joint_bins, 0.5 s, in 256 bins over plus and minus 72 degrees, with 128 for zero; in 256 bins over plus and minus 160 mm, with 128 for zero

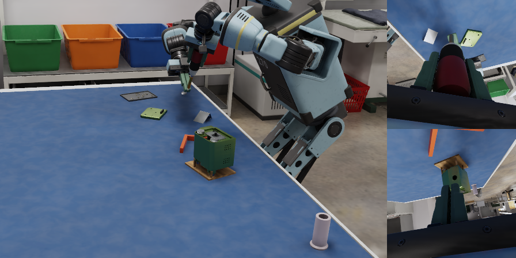R joints 114 13 -85 87 -77 46 -24, 518 144 187, 0 76 -65, -100 0 0, 2. L joints 135 54 -83 94 -58 88 -75, 518 230 317, 0 -49 -87, 87 -44 24, 37. Torso joints 367. Base. Camera 1136 2005 807, -31 -88 -37, -95 31 5

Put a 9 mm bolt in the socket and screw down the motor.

130 126 129 127 129 129 129 7 128 128 128 128 128 128 128 0 128 128 128 128
